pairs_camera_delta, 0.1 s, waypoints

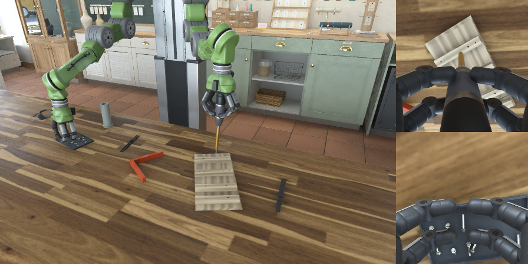R -552 33 1182, -5 91 40, -71 -32 63, 10, tips 18 -13 131, 18 13 130, -18 13 130, -18 -13 131. L 73 -57 974, -2 89 46, 86 25 -44, 11, tips 19 14 130, 18 -13 130, -18 -12 131, -18 12 131. Base. Camera 589, -1 -89 -46

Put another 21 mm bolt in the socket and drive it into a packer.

R: position x=+0 y=-1 z=+0 rotation rx=+0.0 ry=-0.2 rz=-0.3 grip=-1 index index_x=+0 index_y=+0 index_z=+0 middle middle_x=+0 middle_y=+0 middle_z=+0 ring ring_x=+0 ring_y=+0 ring_z=+0 | L: position x=+11 y=+11 z=+1 rotation rx=-0.6 ry=+0.3 rz=-0.4 grip=-11 thumb thumb_x=+0 thumb_y=-4 thumb_z=-3 index index_x=+2 index_y=+8 index_z=-5 middle middle_x=+2 middle_y=+6 middle_z=-3 ring ring_x=+2 ring_y=-9 ring_z=-6 | base forward=+0 left=+0 turn_left=+0.0
